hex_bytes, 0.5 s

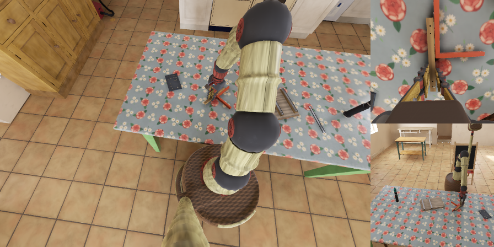R 182 829 565, -3 100 -2, 67 0 -74, 16. Base. Camera 1623, 0 91 40, 100 0 0

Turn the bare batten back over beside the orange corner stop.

800800800800800800F30800800800
